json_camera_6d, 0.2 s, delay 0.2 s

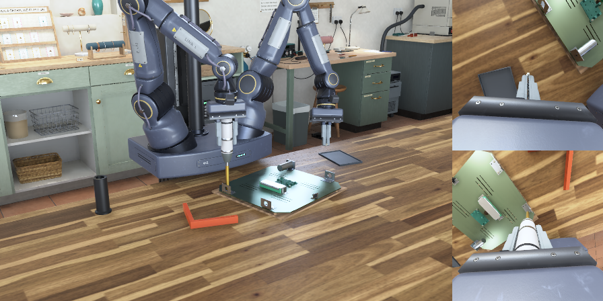R 2 -29 1508, 2 95 30, -97 9 -21, 35. L 357 -29 1793, -2 100 -6, -100 -3 -4, 2. Base. Camera 614, -2 -95 -31
{"right": {"position": [0.002, -0.029, 1.508], "rotation": [0.225, 0.289, -0.931, -0.974, 0.086, -0.209], "gripper": 0.035}, "left": {"position": [0.357, -0.029, 1.793], "rotation": [0.043, -0.058, -0.997, -0.999, -0.027, -0.041], "gripper": 0.002}, "base": [0.000, 0.000, 0.000]}

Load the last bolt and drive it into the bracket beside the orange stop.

{"right": {"position": [0.018, -0.086, 1.490], "rotation": [0.223, 0.290, -0.931, -0.975, 0.084, -0.208], "gripper": 0.000}, "left": {"position": [0.331, -0.016, 1.715], "rotation": [-0.023, -0.336, -0.942, -0.997, -0.058, 0.045], "gripper": 0.000}, "base": [0.000, 0.000, 0.000]}
